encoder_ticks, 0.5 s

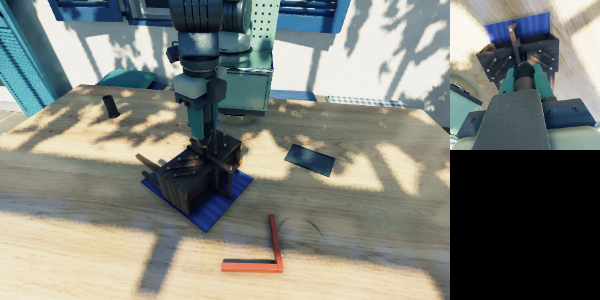R joints 12 30 16 111 -12 41 -50, 448 -32 233, 0 -1 -100, 87 -49 0, 32. Camera 816 61 502, -74 -9 -66, -14 99 1
2188,2392,2225,3306,1909,2516,1477,32

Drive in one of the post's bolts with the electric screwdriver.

2200,2350,2239,3293,1927,2567,1462,22
